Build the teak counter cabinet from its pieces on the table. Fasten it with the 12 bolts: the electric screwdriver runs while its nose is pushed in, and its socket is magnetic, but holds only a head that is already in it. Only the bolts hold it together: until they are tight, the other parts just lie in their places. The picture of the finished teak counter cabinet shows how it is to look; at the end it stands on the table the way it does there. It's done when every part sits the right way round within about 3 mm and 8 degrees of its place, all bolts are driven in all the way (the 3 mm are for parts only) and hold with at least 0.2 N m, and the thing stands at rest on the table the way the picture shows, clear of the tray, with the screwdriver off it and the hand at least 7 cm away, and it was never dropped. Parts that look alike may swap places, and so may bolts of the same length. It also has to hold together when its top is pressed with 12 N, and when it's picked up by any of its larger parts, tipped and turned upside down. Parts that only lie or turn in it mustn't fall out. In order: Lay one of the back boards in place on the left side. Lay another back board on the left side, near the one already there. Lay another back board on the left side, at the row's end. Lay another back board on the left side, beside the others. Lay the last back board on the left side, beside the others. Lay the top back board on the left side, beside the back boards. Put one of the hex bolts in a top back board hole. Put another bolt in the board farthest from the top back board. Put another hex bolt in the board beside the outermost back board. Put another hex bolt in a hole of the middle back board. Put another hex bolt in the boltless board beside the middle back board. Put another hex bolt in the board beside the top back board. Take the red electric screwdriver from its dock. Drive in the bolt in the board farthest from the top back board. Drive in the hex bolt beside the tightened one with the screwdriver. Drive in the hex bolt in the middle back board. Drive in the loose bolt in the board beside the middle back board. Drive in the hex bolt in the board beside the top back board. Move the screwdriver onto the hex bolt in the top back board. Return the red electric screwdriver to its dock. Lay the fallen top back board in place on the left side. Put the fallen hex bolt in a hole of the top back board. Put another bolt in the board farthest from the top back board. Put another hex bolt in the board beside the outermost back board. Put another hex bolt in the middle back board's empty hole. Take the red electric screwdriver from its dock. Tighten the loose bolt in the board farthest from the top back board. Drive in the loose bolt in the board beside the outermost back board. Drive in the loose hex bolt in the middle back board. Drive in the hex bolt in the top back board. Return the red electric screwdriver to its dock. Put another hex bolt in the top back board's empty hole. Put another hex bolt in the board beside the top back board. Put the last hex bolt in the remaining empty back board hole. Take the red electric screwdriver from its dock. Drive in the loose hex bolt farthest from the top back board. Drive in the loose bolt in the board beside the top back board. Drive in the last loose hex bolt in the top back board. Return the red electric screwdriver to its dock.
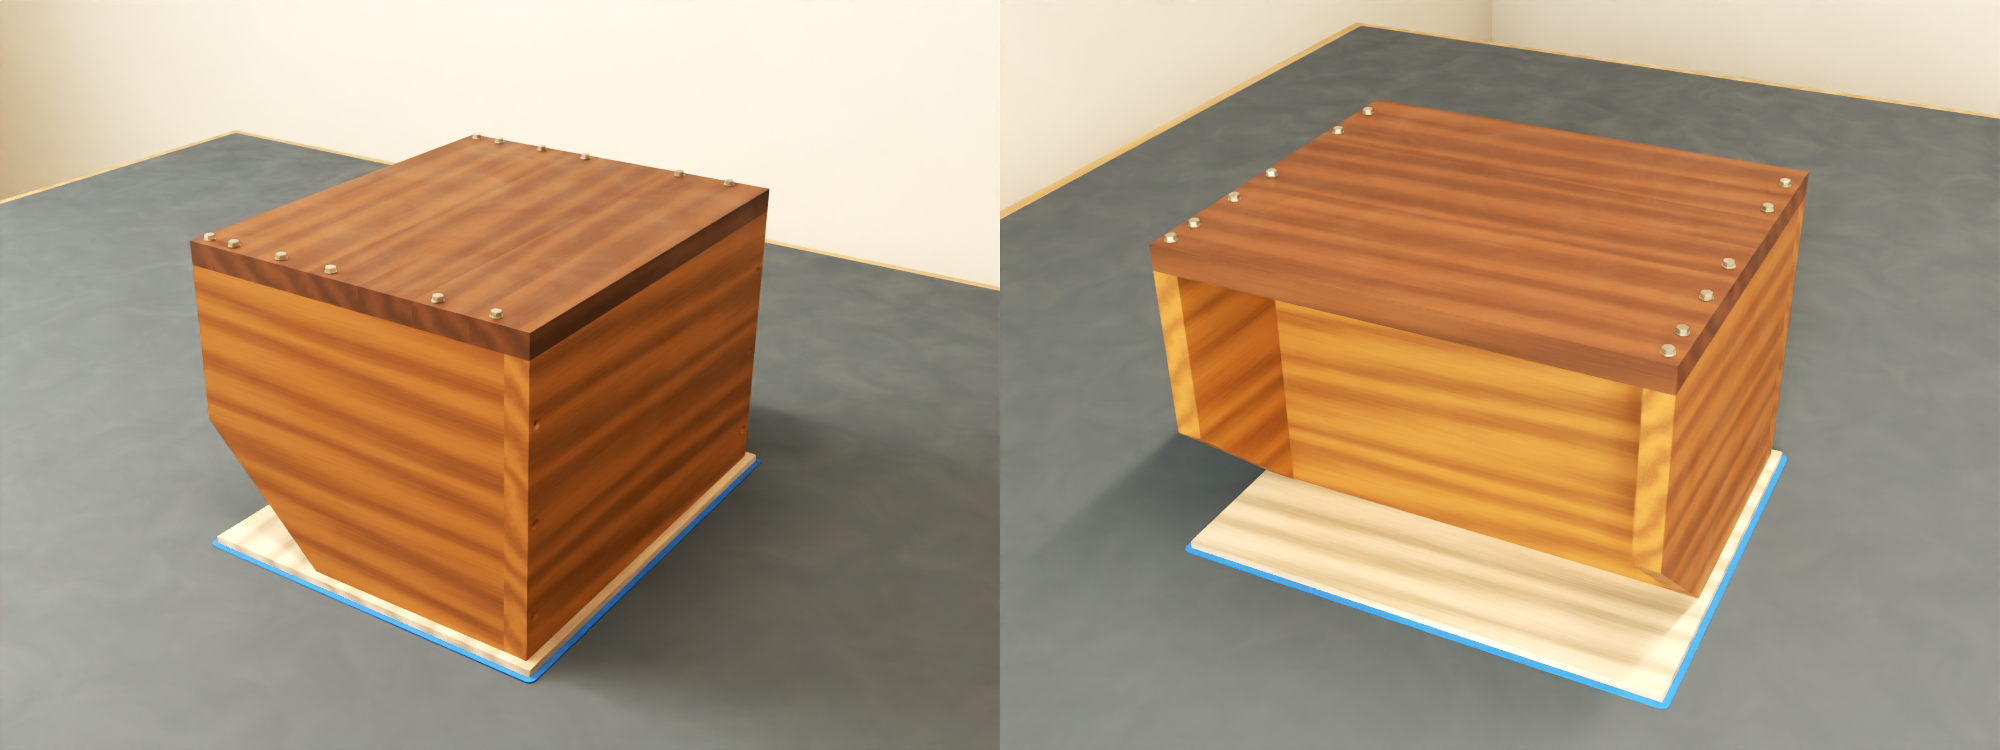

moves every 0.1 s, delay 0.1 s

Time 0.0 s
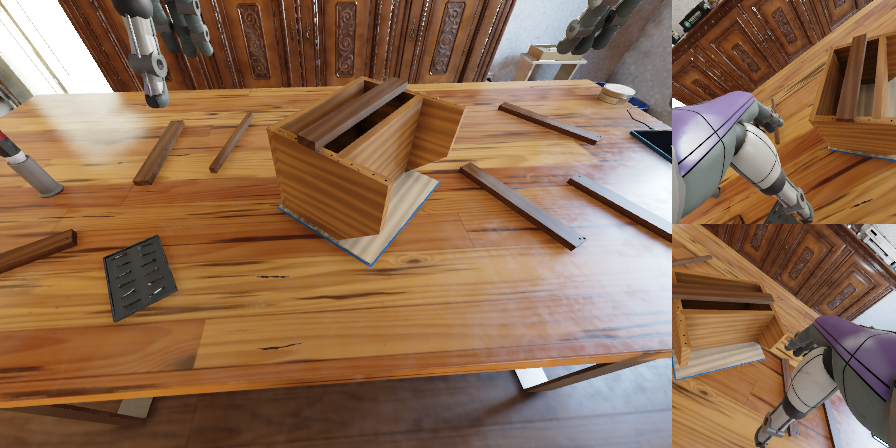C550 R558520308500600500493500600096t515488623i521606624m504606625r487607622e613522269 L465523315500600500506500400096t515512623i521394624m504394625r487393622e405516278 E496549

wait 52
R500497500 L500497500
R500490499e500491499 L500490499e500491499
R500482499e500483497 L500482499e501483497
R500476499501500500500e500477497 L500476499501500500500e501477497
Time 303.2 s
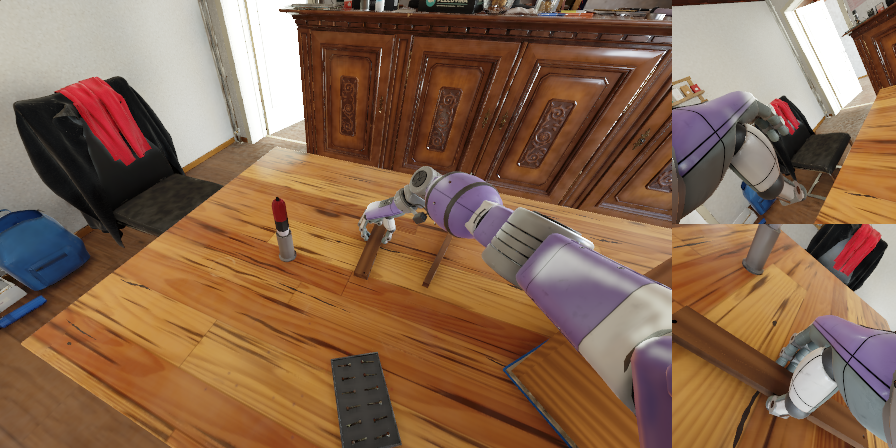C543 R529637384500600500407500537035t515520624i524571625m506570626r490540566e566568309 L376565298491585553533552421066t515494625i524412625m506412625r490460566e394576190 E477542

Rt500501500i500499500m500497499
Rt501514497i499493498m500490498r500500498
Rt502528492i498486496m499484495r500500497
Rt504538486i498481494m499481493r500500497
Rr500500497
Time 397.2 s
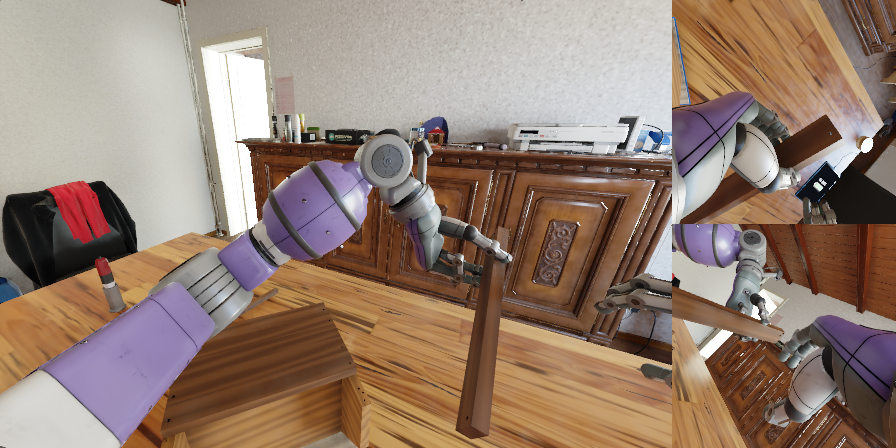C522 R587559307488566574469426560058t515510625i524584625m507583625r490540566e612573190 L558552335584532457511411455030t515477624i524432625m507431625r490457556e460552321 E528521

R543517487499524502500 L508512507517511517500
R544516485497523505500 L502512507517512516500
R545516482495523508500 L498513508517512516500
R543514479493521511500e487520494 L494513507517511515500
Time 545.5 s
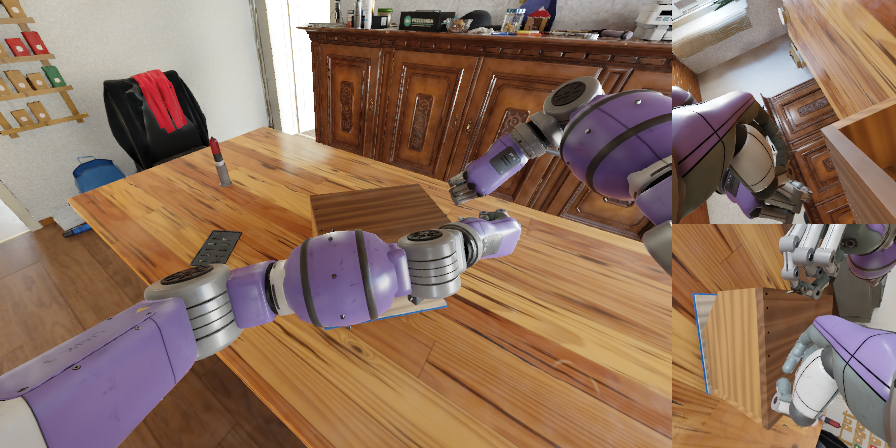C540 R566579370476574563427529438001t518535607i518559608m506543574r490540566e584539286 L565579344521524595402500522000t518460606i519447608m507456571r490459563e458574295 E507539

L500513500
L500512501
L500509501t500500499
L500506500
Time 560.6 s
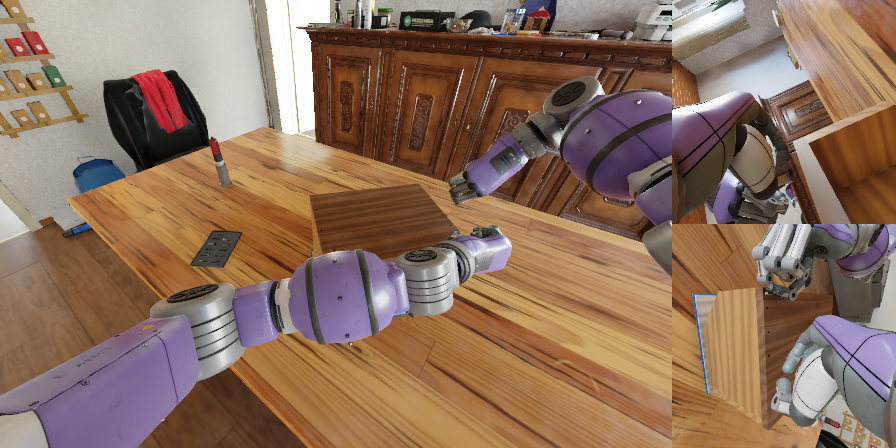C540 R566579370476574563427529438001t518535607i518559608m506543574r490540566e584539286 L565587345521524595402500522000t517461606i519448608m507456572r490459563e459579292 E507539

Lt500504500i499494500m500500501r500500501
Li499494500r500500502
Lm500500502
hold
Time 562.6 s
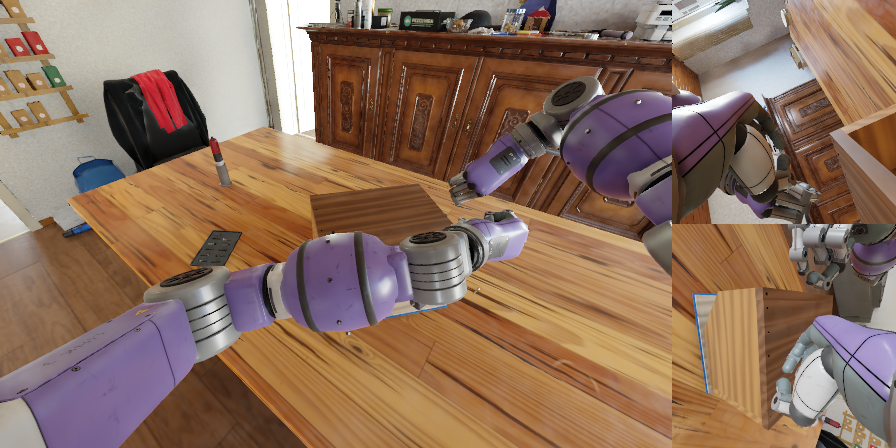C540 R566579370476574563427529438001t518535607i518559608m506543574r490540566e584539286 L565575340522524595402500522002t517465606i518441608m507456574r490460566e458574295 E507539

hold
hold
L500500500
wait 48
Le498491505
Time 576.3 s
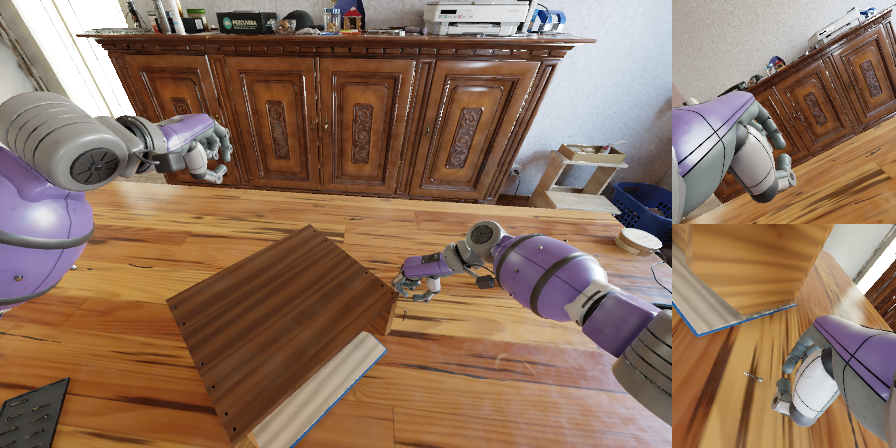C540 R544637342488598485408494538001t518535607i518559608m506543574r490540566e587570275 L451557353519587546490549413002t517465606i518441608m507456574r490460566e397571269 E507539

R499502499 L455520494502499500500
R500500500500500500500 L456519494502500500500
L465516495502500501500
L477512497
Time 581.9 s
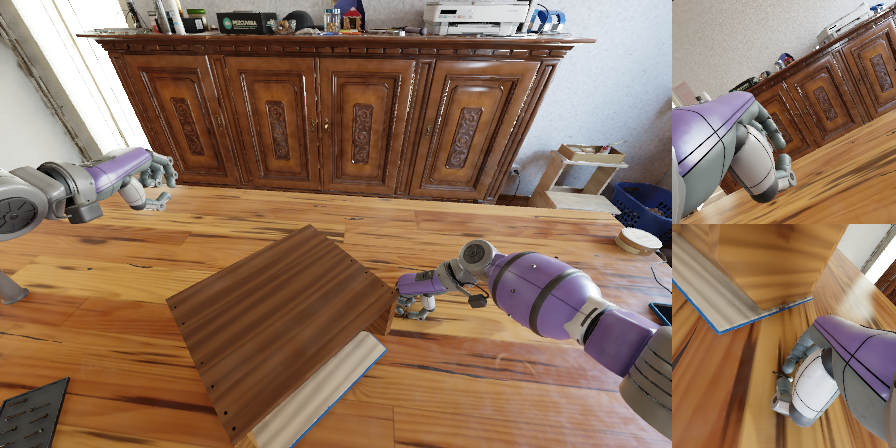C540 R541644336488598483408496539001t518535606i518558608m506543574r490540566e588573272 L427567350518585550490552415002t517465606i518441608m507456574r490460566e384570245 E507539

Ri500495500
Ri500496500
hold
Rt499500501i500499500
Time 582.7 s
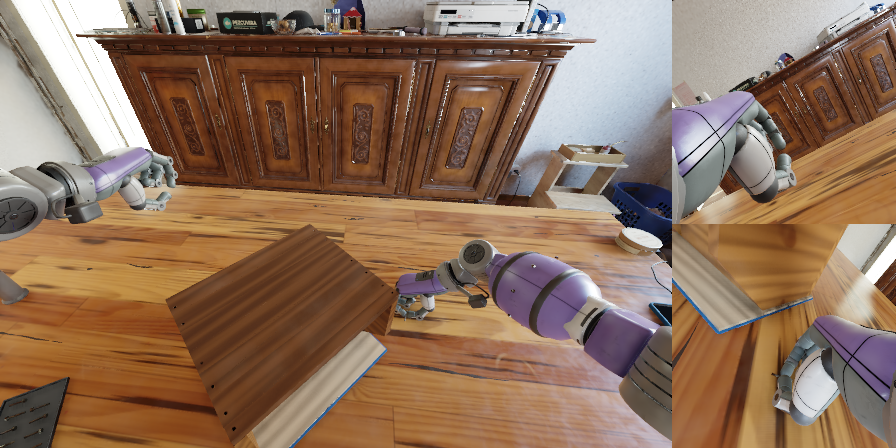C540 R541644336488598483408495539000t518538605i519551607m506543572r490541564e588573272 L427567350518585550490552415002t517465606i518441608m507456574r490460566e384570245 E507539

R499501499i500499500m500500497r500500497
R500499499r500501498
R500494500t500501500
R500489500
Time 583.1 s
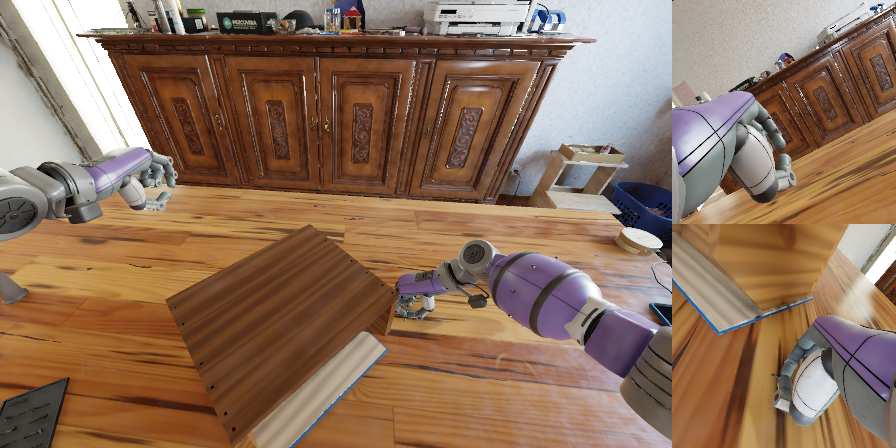C540 R541644336488598483408496538000t518538605i519551607m506543569r490541561e588572272 L427567350518585550490552415002t517465606i518441608m507456574r490460566e384570245 E507539

R500484500m500500501
R500481500r500500501
R499483500
R500487500
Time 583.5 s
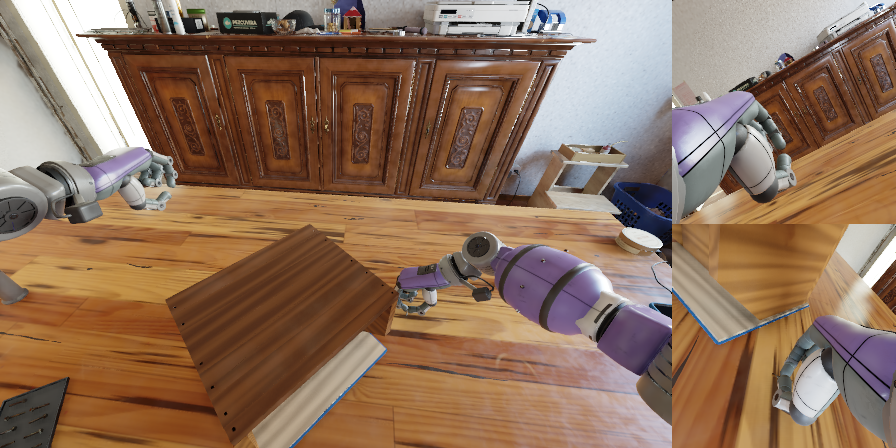C540 R541637336488598483408495539000t518538605i519551607m506543569r490541561e591570271 L427567350518585550490552415002t517465606i518441608m507456574r490460566e384570245 E507539

R500492500
hold
Rm500500501
hold
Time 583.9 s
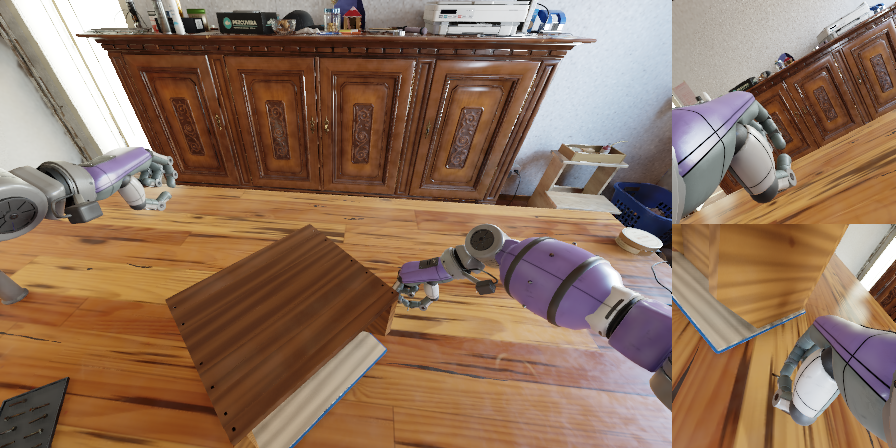C540 R541634336488598483408495539000t518538605i519551607m506543570r490541562e593568271 L427567350518585550490552415002t517465606i518441608m507456574r490460566e384570245 E507539

hold
Rr500499501
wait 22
R501499500 L501500500
R501498499501500500500 L503500501501501500500
R501495499503499501500 L507499501503502500500
R502493499504498501500 L511498501504503500500
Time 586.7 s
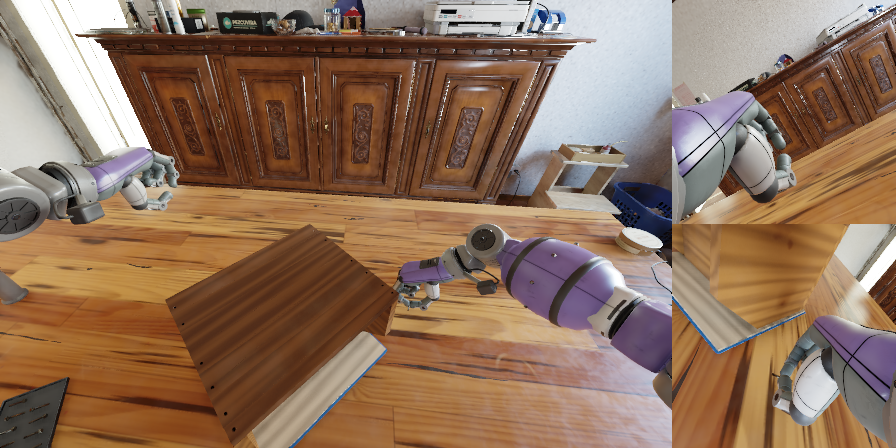C540 R541633336488598484408495538000t518538605i519551607m506543570r490540563e593568271 L428567350519584551489553416002t517465606i518441608m507456574r490460566e385570245 E507539

R503490498506497501500 L516496502505505500500
R503486497508496502500 L521495502506506500500
R503482496509495502500 L527495503508508500500
R503479495511494502500e517492487 L533496503510509501500
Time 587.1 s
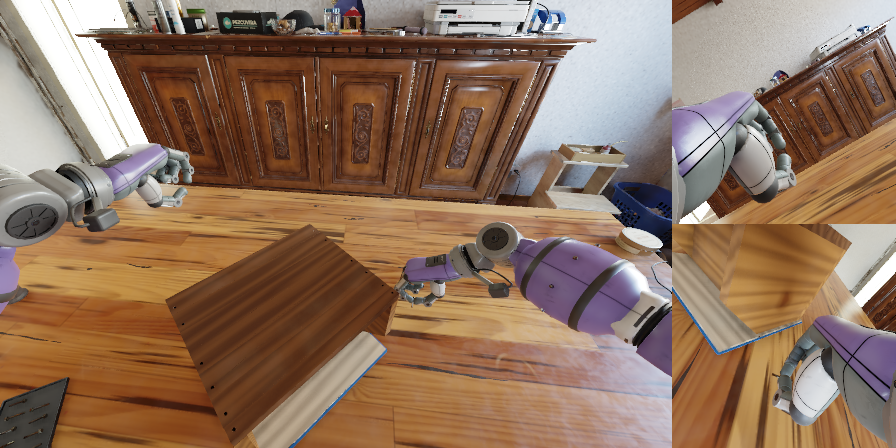C540 R542628335486599493406489533000t518538605i519551607m506543570r490540563e598567267 L436565351523580556483560422002t517465606i518441608m507456574r490460566e386572246 E507539

R503477494513493503500 L537494504512510501500
R504476493514493504500 L541493505513511502500
R503476493514493503500 L541494505513511503500
R502477493514493503500 L540495503513511503500
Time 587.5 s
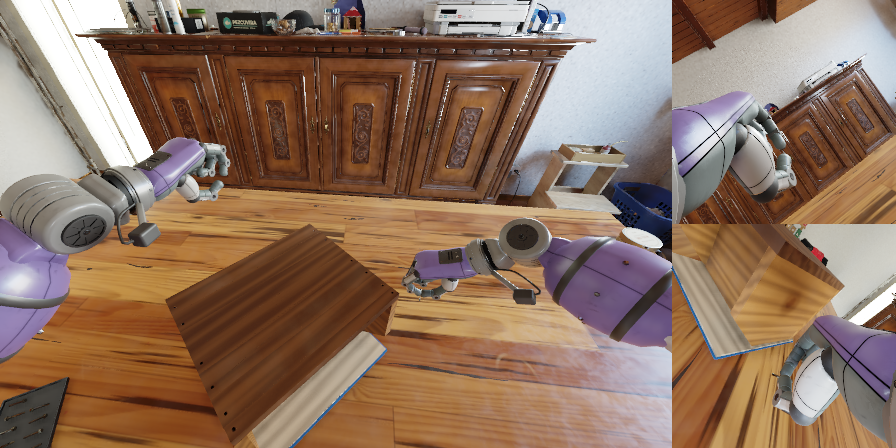C540 R544618333482598511404480520000t518538605i519551607m506543570r490540563e605564261 L453562354530570565470572437002t517465606i518441608m507456574r490460566e391577251 E507539

R501477493514492503500 L539495503513511504500
R501478493515492503500 L539496503513511506500
R500478494515493503500e511494485 L538497502513510507500
R499478493515493503500 L538498501512510508500
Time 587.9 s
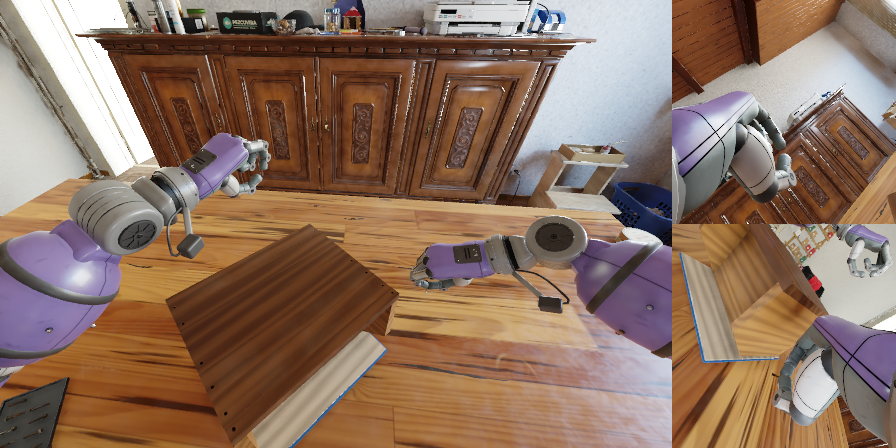C540 R544606330475591533404473502000t518538605i519551607m506543570r490540563e612562252 L472559356536558573454579461002t517465606i518441608m507456574r490460566e398581260 E507539

R498479492515492503500 L536498501512510509500
R497480492515492503500 L534499501511509510500
R496481492515493502500 L532500500511509511500
R495483493514493502500 L529501499510508511500
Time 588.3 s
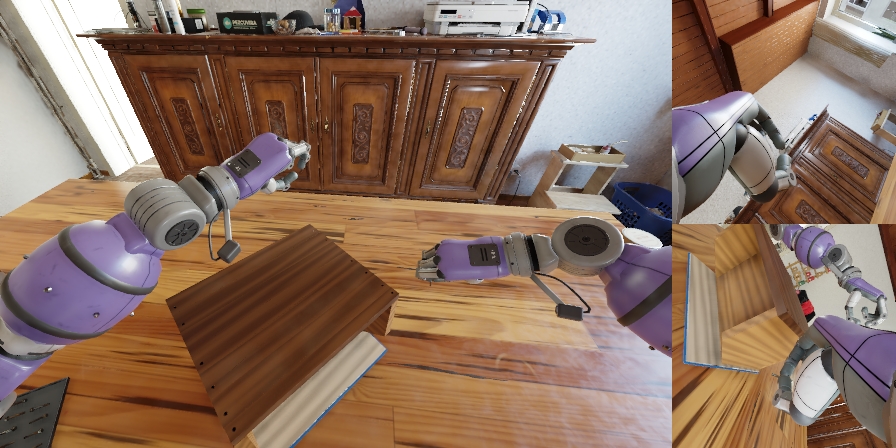C540 R542598328468582548405471486000t518538605i519551607m506543570r490540563e615562247 L486559356538551577439577479002t517465606i518441608m507456574r490460566e401579267 E507539

R494483493514493502500 L527502499508508511500
R492483492514492502500 L527502498507508512500
R491483491516492502500 L526503498507508514500
R490483491516492502500 L525504497507508514500
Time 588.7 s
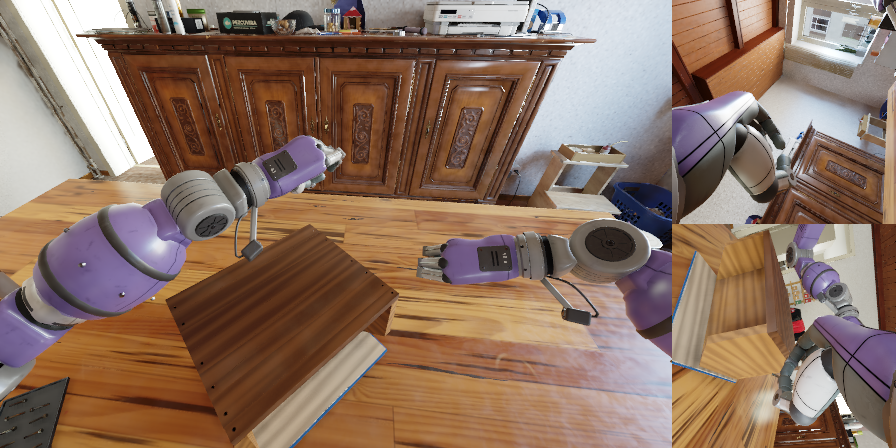C540 R539589325460569561409474469000t518538605i519551607m506543570r490540563e616562243 L498559356538548579425566497002t517465606i518441608m507456574r490460566e403573275 E507539

R489485491516492502500e502501494 L522504497506508514500
R487485491516492502500 L520505496505508515500
R486486491515492502500 L518506495505508516500
R485487491515492501500 L516506495504507515500
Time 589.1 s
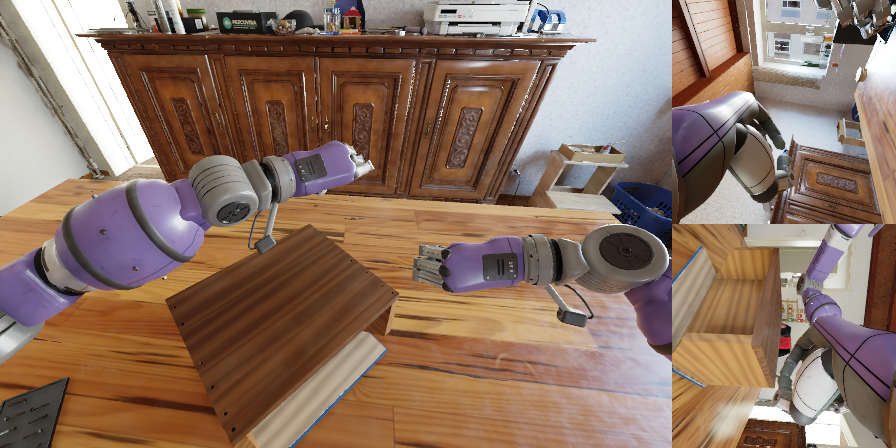C540 R534582321451551570414481453000t518538605i519551607m506543570r490540563e617562240 L508561354537549579412547512002t517465606i518441608m507456574r490460566e406564283 E507539

R485489492514493501500 L514507495502507515500
R485490492514493501500 L514507494502507516500
R486491492513493501500 L513508494502508516500
R488493493511494501500 L512508494501508516500
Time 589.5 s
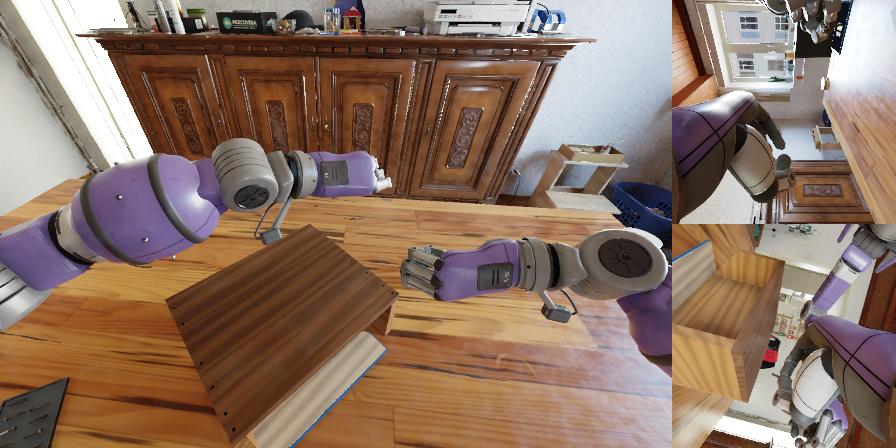C540 R527576318442535574420491441000t518538605i519551607m506543570r490540563e616566239 L514565352533553578406524523002t517465606i518441608m507456574r490460566e409555290 E507539

R489494494509495501500 L510508493500508516500
R491495495507496501500 L509509493499508516500
R494497497505497500500 L507509493499508516500
R496498499503498500500 L506509493498508516500
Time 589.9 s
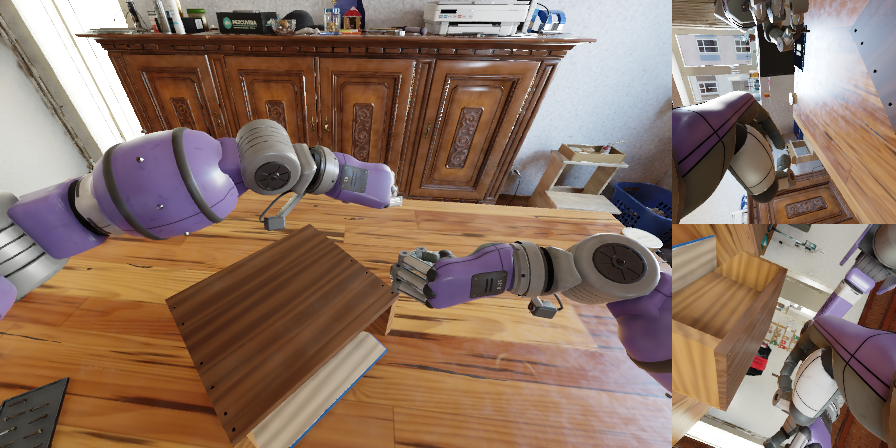C540 R522573315437525573424498435000t518538605i519551607m506543570r490540563e614569240 L518569349528561574406501535002t517465606i518441608m507456574r490460566e414548295 E507539

R498499499 L506510494498508515500
L505510493497508515500
R500500500 L504510493497508516500
L503509493497508515500
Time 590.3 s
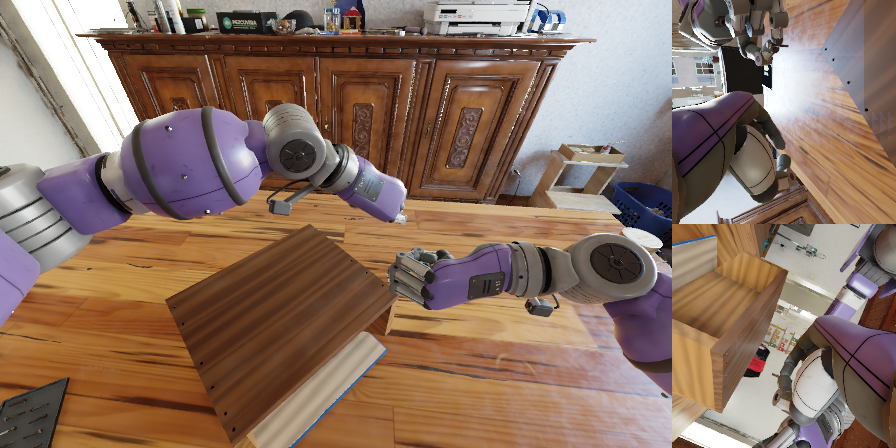C540 R521573315436523573425499434000t518538605i519551607m506543570r490540563e614569240 L520574345522569569414481547002t517465606i518441608m507456574r490460566e421543299 E507539

L503509494496507513500
L502508495497506511500
L501506496498505510500
L501504497498503507500
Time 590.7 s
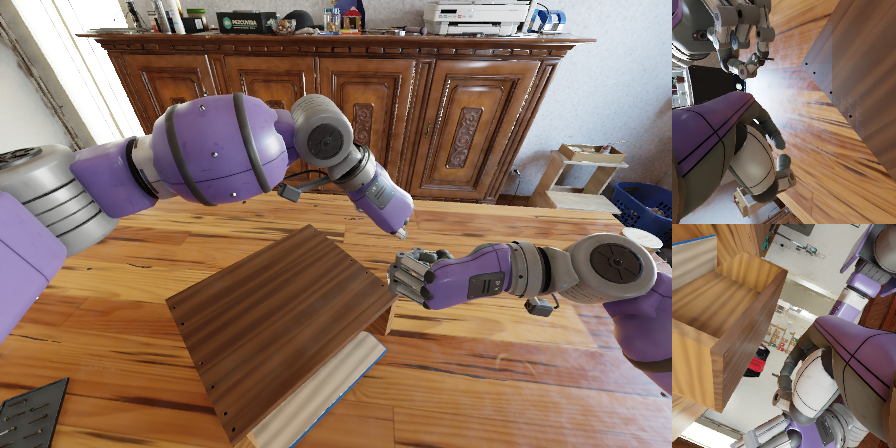C540 R521573315436523573425499434000t518538605i519551607m506543570r490540563e614569240 L521578343515575564424467556002t517465606i518441608m507456574r490460566e429539302 E507539

L501503497498502505500
L500503498499502504500
L501502499
hold
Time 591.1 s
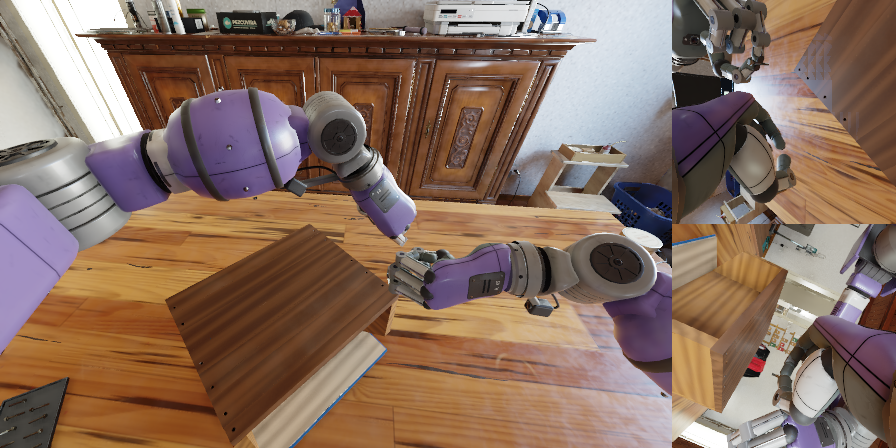C540 R521573315436523573425499434000t518538605i519551607m506543570r490540563e614569240 L521579342512577562429463560002t517465606i518441608m507456574r490460566e432538303 E507539

hold
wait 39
R500501500
R500503500
R500506500e500499499
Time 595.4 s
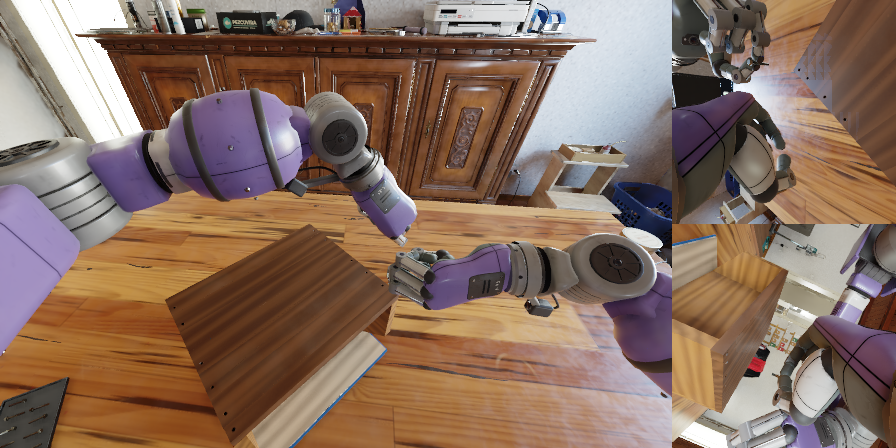C540 R521573315436523573425499434000t518538605i519551607m506543570r490540563e614569240 L521579342512577562429463560002t517465606i518441608m507456574r490460566e432538303 E507539

R500509500m500500501
R501511500
R501514499
R501514500
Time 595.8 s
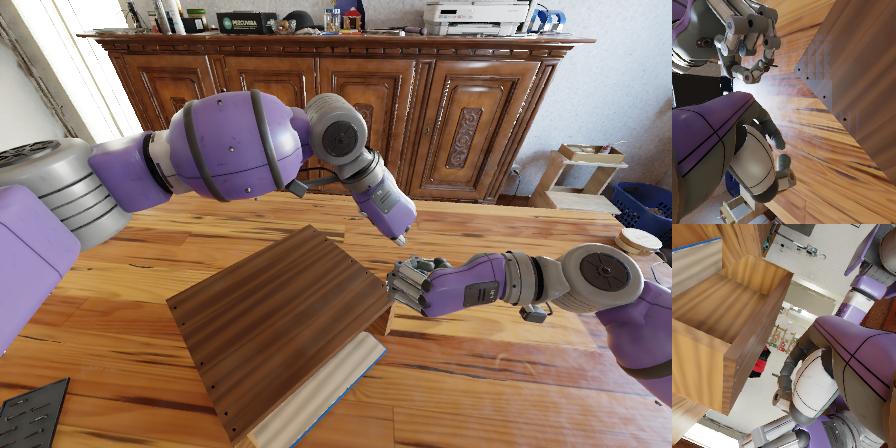C540 R522578315436523573425499434000t518538605i519551607m507543571r490540563e614570239 L521580342512577562429463560002t517465606i518441608m507456574r490460566e432538303 E507539

R500515500r500500501
R500514500
R500513500
R500510500
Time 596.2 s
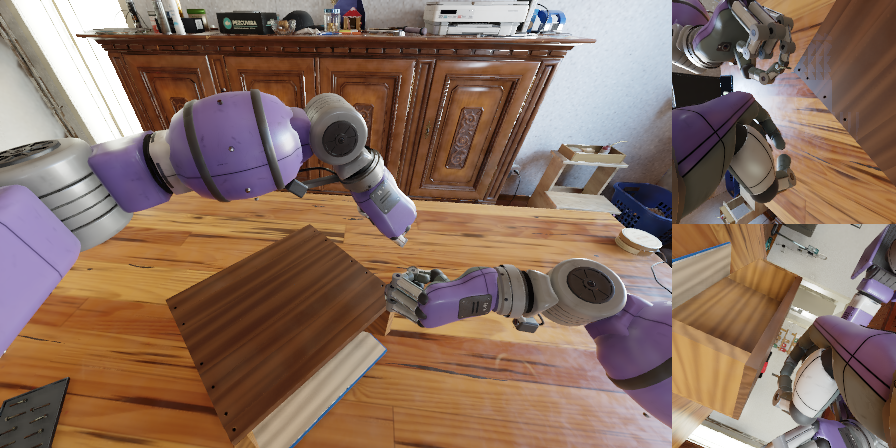C540 R522584315436523573425499434000t518538605i519551607m507543571r490540564e612573238 L521580342512577562429463560002t517465606i518441608m507456574r490460566e432538303 E507539

R500507500
hold
hold
R500500500
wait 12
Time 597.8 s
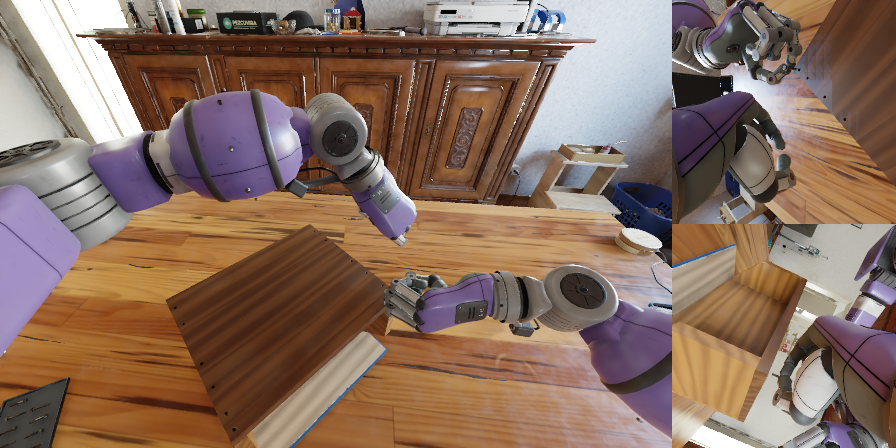C540 R522587315436523573425499434000t518538605i519551607m507543571r490540564e612575237 L521580342512577562429463560002t517465606i518441608m507456574r490460566e432538303 E507539

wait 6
R500501500
hold
R500501501
R500501501
R500501500
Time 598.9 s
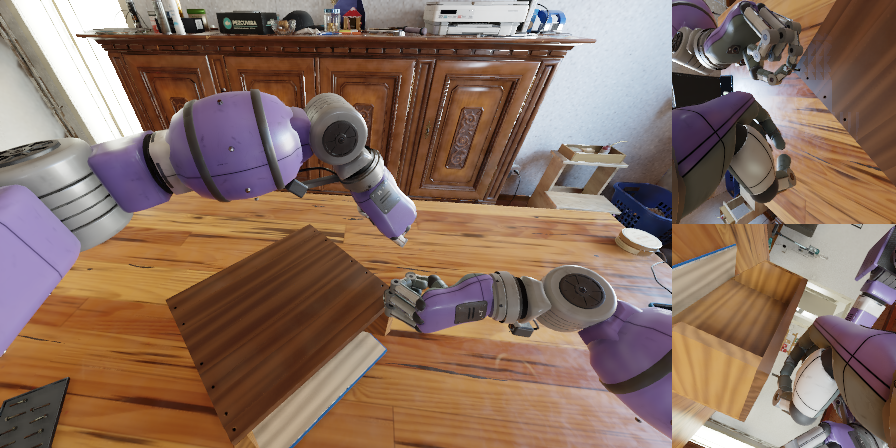C540 R522587315436523573425499434000t518538605i519551607m507543571r490540564e611575237 L521580342512577562429463560002t517465606i518441608m507456574r490460566e432538303 E507539

hold
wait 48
R499500500
hold
hold
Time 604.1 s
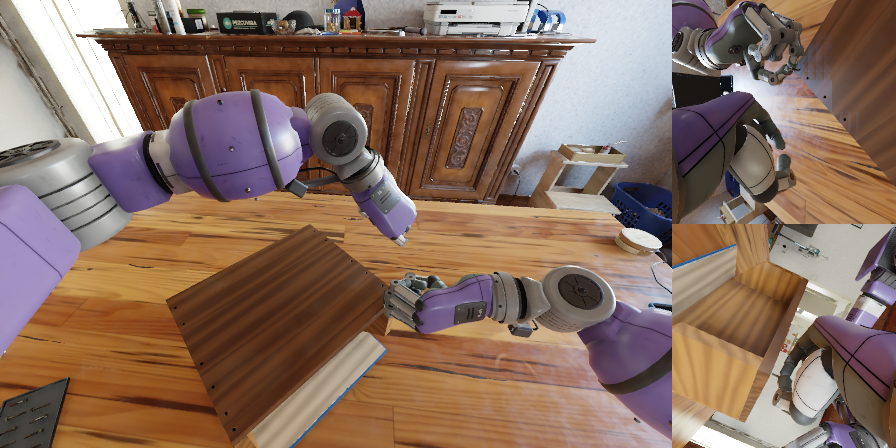C540 R522587315436524573425499434000t518538605i519551607m507543571r490540564e611575237 L521580342512577562429463560002t517465606i518441608m507456574r490460566e432538303 E507539

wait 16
R501502500
R501504500
hold
hold
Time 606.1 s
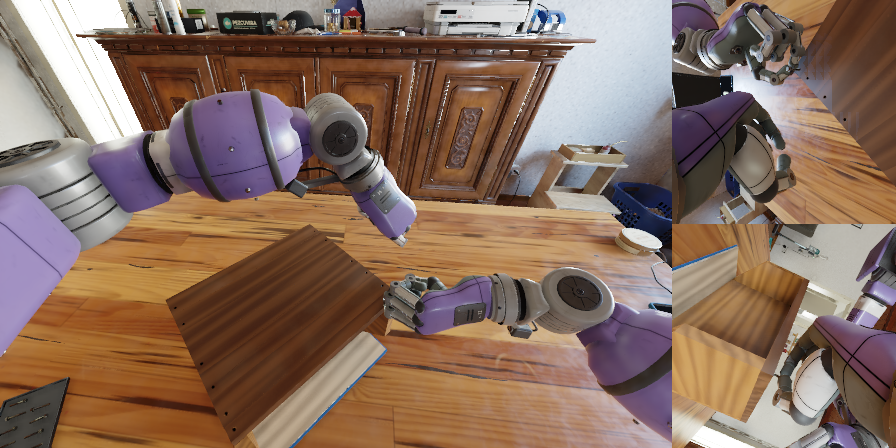C540 R522588315436523573425499434000t518538605i519551607m507543571r490540564e611576237 L521580342512577562429463560002t517465606i518441608m507456574r490460566e432538303 E507539

hold
hold
hold
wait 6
Ri500500501
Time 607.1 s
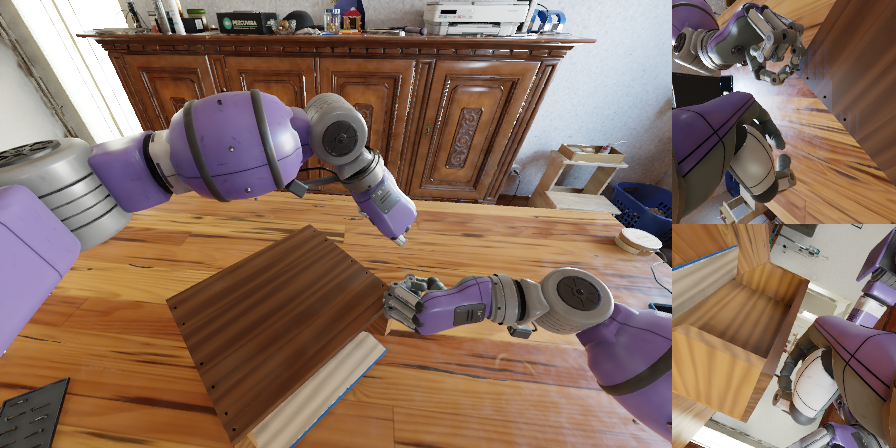C540 R522588315436523573425499434000t518538605i519551607m507543571r490540564e611576237 L521580342512577562429463560002t517465606i518441608m507456574r490460566e432538303 E507539

R500501500i500500501
Rt500499500i500501500
R500501500t500498500i500502499
Rt500497500i500503499
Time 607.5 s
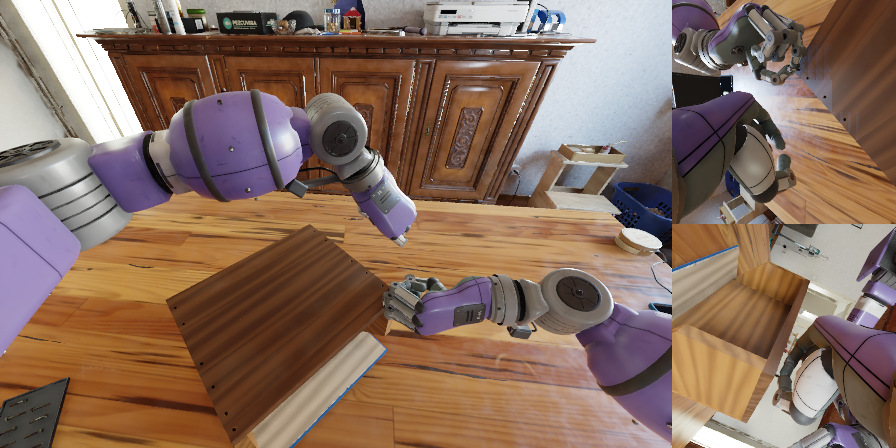C540 R522588315436523573425499434000t518538605i519552608m506543571r490540564e611576237 L521580342512577562429463560002t517465606i518441608m507456574r490460566e432538303 E507539

Rt500496500i499507500m500500501r500500501
Rt500498501m500500502
Rm500500502r500500502
Rm500500502
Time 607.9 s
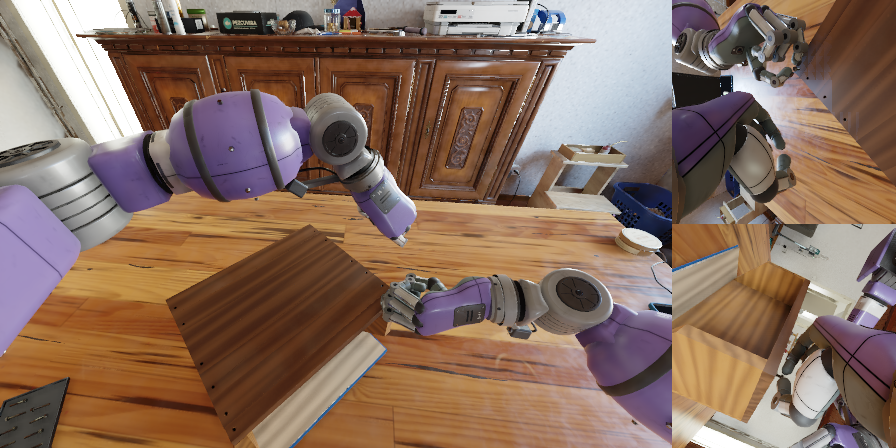C540 R522589315436523573425499434001t518534606i519558607m506543572r490540564e611576237 L521580342512577562429463560002t517465606i518441608m507456574r490460566e432538303 E507539

hold
hold
R501500499
R502499497
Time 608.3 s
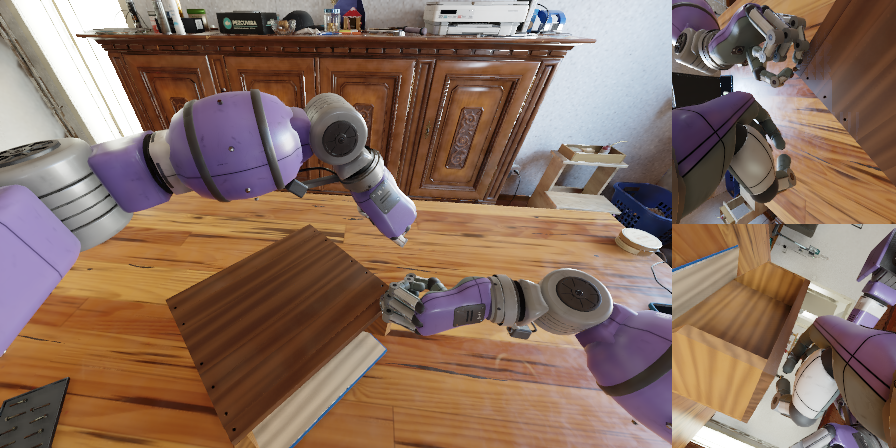C540 R522589315436523573425499434002t518534606i518559608m506543574r490540566e611576237 L521580342512577562429463560002t517465606i518441608m507456574r490460566e432538303 E507539

R504499495e505494496
R505498495
R504496495
R503494496
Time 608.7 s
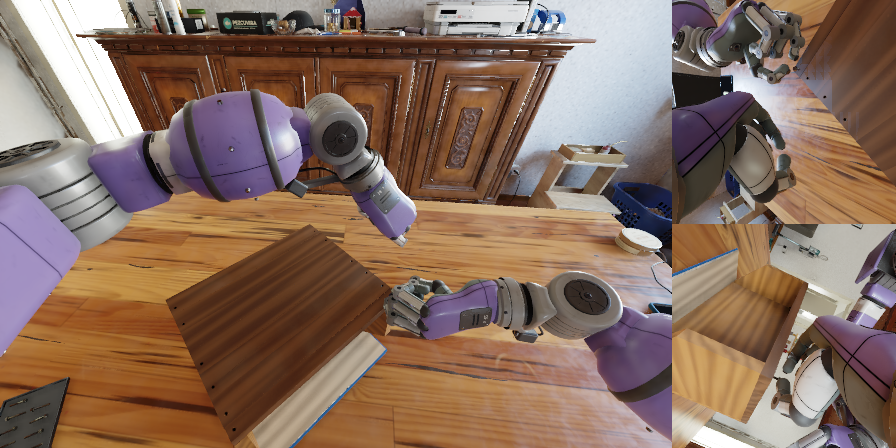C540 R523588314436524573425499434002t518534606i518559608m506543574r490540566e613574235 L521580342512577562429463560002t517465606i518441608m507456574r490460566e432538303 E507539

R502490498
R501484499
R501478500
R501477500
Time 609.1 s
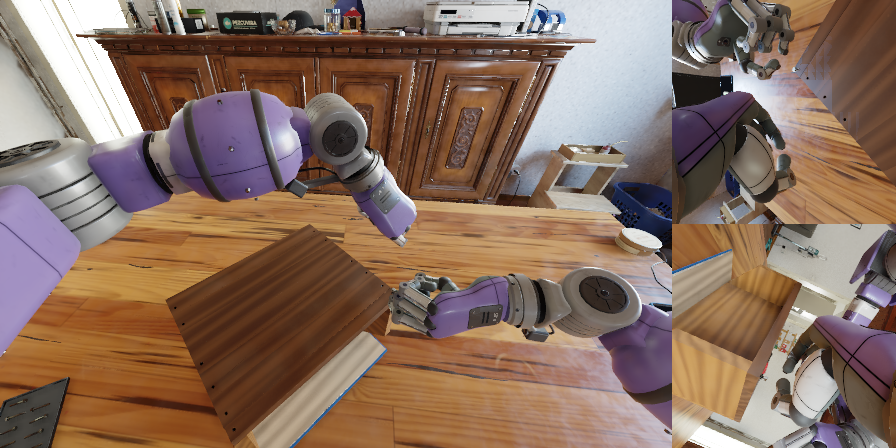C540 R524583312436523573425499434002t518534606i518559608m506543574r490540566e614572234 L521580342512577562429463560002t517465606i518441608m507456574r490460566e432538303 E507539

R500479500
R499484500
R499491500501500500500
R500497500
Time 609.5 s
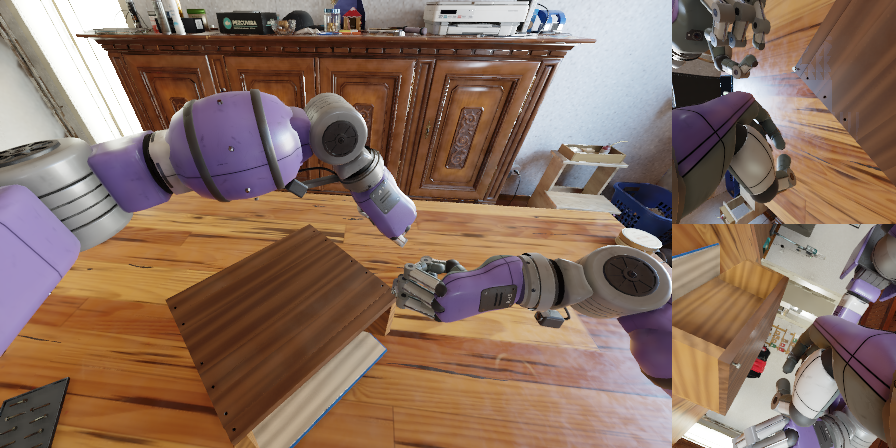C540 R524575312436524573425499434002t518534606i518559608m506543574r490540566e616568236 L521580342512577562429463560002t517465606i518441608m507456574r490460566e432538303 E507539

hold
hold
hold
hold
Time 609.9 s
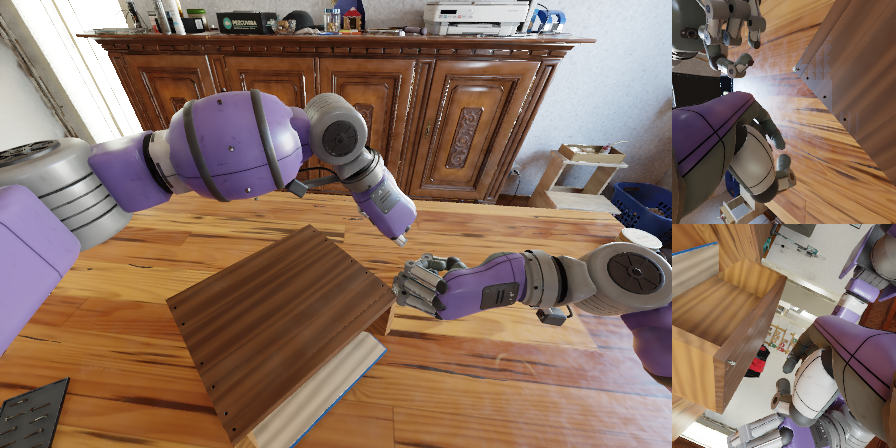C540 R524574312436523573425500434002t518534606i518559608m506543574r490540566e616568236 L521580342512577562429463560002t517465606i518441608m507456574r490460566e432538303 E507539

hold
hold
hold
hold
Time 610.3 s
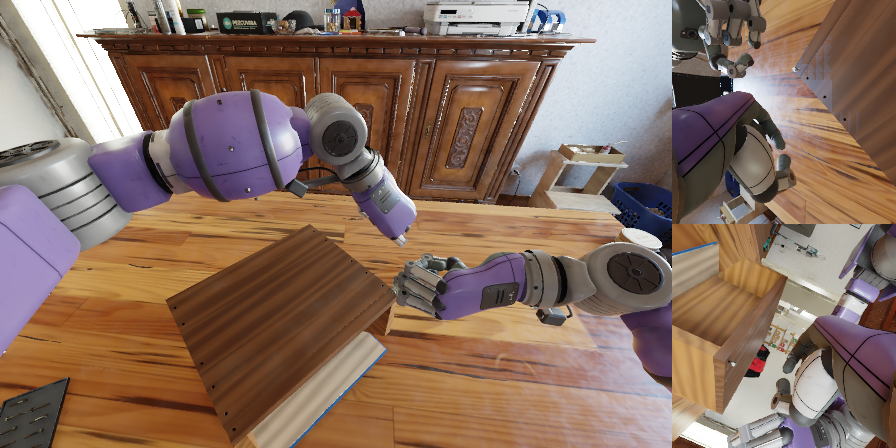C540 R524574312436523573425500434002t518534606i518559608m506543574r490540566e616568236 L521580342512577562429463560002t517465606i518441608m507456574r490460566e432538303 E507539

hold
hold
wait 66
B499503500
B496509500
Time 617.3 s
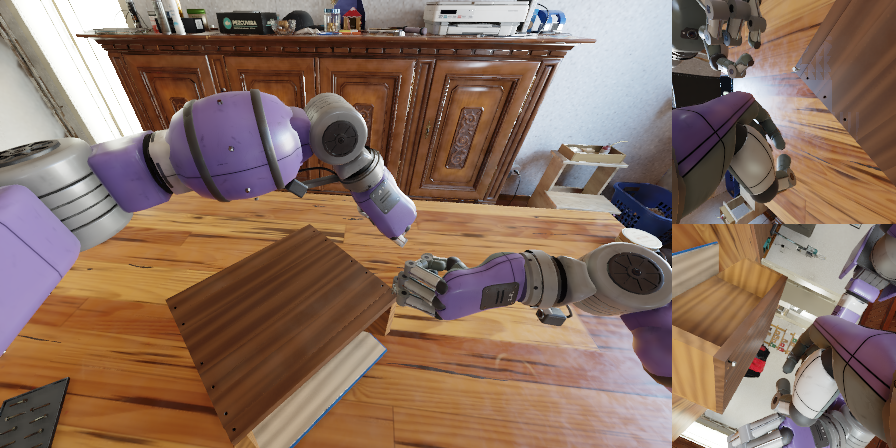C540 R524574312436523573425500434002t518534606i518559608m506543574r490540566e616568236 L521580342512577562429463560002t517465606i518441608m507456574r490460566e432538303 E507539

B492516500
B488522500
B485528501
B484531501
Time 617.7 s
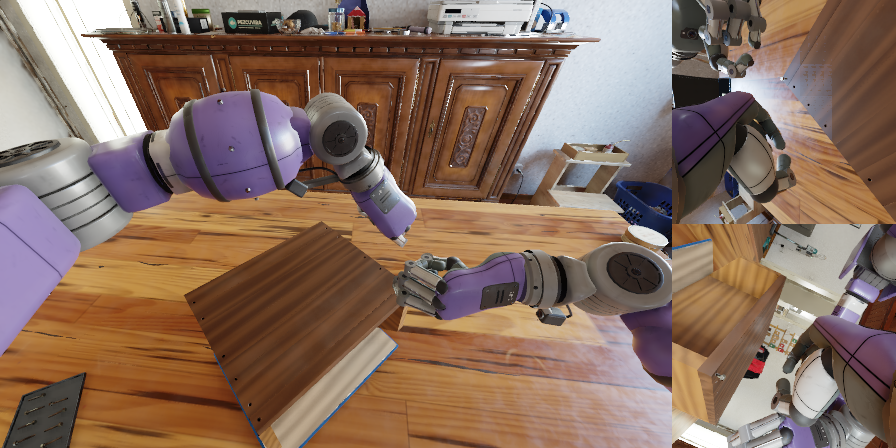C540 R524574312436523573425500434002t518534606i518559608m506543574r490540566e617568236 L521580342512577562429463560002t517465606i518441608m507456574r490460566e434538304 E507539

B484532500
B485531500
B487527500
B489522501
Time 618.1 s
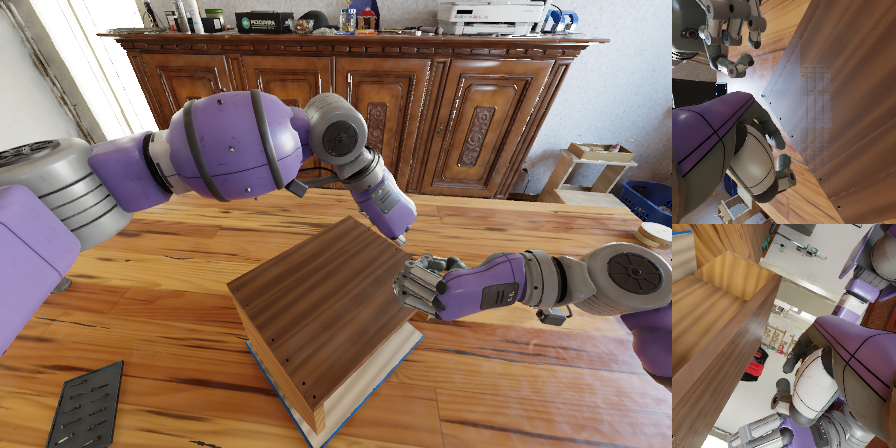C540 R524574312436523573425500434002t518534606i518559608m506543574r490540566e618568237 L521580342512577562429463560002t517465606i518441608m507456574r490460566e434538304 E507539

B492516500
B495509500
hold
hold
